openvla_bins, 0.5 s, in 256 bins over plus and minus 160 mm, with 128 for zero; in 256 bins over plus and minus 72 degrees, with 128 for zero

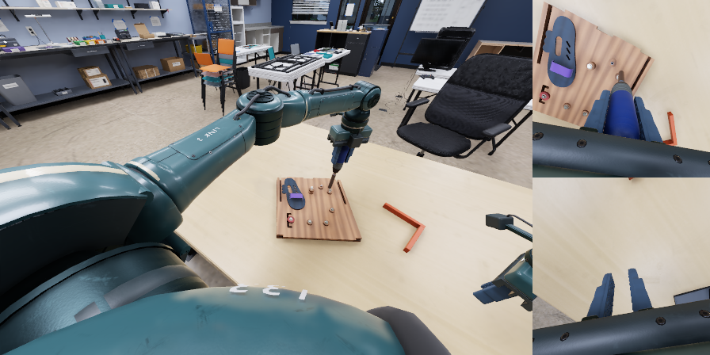R 449 233 359, 0 73 68, 90 -29 31, 21. L 251 -62 604, 1 71 71, 98 -13 12, 32. Base. Head 35 43. Camera 545, 0 -73 -68

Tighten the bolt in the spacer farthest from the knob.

128 128 128 128 128 128 50 128 131 126 128 128 128 0 128 128 128 128 128
